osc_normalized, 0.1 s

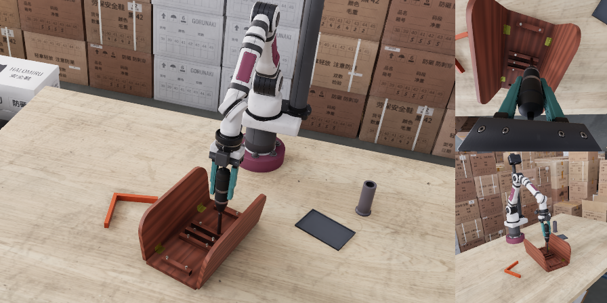R 422 -24 179, 13 -2 -99, 13 99 0, 37. Camera 1606 226 1195, -79 -16 -59, -25 97 7

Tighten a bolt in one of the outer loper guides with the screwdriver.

[0.000, 0.000, 0.000, 0.000, 0.000, 0.000, 0.31]
